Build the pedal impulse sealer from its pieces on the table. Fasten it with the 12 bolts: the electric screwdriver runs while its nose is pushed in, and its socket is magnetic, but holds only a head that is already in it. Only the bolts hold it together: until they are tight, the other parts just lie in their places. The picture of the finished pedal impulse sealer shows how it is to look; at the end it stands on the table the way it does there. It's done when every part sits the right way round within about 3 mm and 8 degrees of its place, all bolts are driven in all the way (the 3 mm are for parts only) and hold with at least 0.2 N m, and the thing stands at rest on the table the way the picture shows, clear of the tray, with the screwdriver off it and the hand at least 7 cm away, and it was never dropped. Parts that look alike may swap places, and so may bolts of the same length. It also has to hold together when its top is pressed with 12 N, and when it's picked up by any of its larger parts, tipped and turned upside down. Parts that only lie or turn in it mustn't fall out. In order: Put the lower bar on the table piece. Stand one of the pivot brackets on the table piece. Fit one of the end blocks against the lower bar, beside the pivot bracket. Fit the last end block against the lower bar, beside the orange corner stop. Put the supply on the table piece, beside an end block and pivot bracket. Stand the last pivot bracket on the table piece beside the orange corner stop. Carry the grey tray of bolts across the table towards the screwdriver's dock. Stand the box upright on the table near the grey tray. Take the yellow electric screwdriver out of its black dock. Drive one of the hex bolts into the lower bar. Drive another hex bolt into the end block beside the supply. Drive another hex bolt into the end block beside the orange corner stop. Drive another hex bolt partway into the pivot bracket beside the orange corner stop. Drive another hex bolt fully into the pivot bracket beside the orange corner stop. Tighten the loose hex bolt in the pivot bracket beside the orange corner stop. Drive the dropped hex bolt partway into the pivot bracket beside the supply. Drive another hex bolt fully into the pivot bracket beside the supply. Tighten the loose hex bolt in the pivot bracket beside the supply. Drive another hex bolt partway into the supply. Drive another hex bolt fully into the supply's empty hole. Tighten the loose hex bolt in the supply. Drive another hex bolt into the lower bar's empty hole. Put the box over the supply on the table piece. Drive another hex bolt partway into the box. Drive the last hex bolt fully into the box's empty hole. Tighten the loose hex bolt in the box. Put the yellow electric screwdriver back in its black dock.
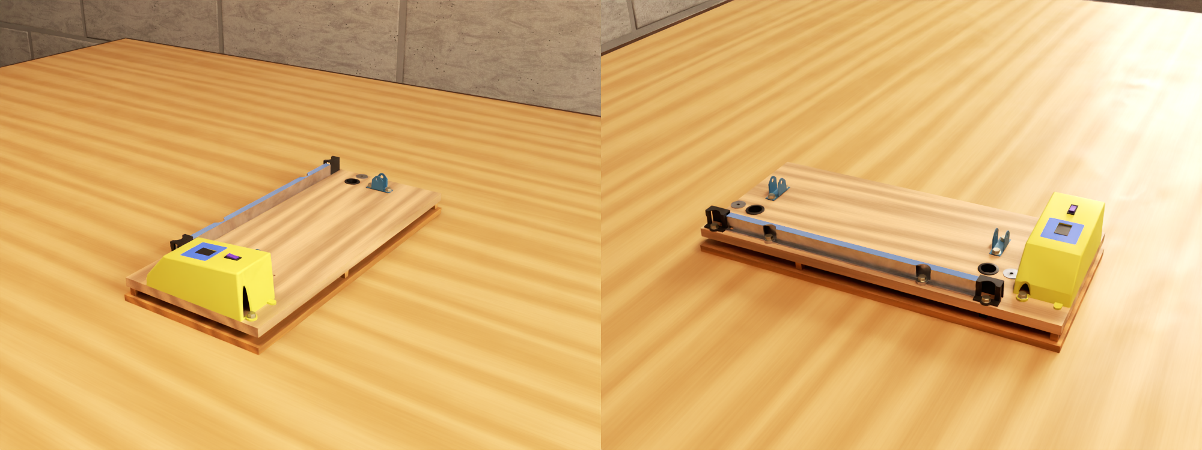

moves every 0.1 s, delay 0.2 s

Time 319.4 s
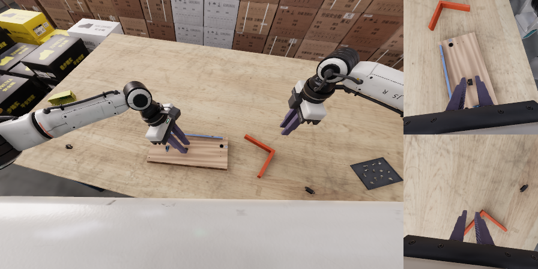C559 R577622329499600500489500401022e624550269 L485635317532594489475498403025e398567283

L497499501504500516500
L498499501502500509500
L499500500501500503497
hold
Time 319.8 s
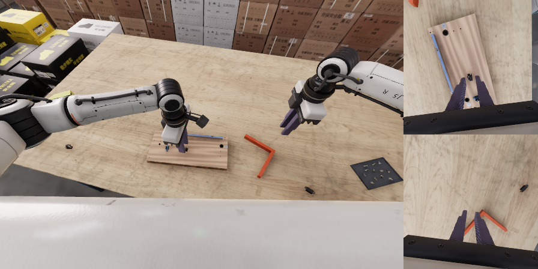C559 R577622329499600500489500401022e624550269 L484635318501600498475498403028e411563293

hold
hold
hold
hold
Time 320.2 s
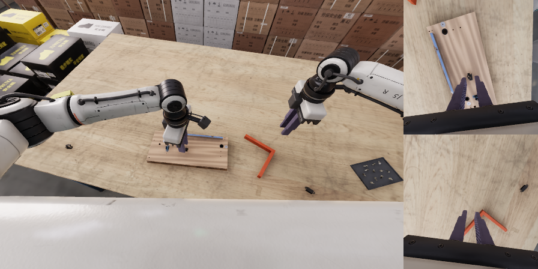C559 R577622329499600501489500401022e624550269 L484635318500600498475498403023e413563294

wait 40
L500501500
L500504500
L500507500
L500509500500499500500
L500509499
L500506499
